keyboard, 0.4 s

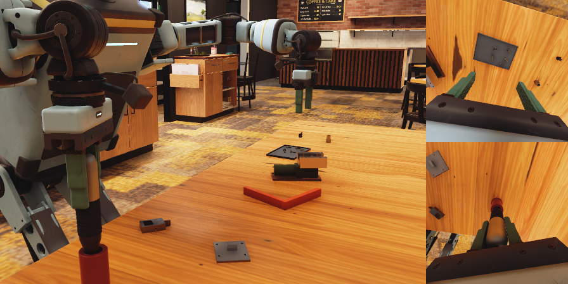R -170 198 527, 0 100 -1, -10 -1 -100, 32. L 292 216 1349, 0 100 0, 48 0 88, 90. Base. Camera 369, 0 24 97, 100 1 0

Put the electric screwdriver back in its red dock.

R> d1 f4 x32
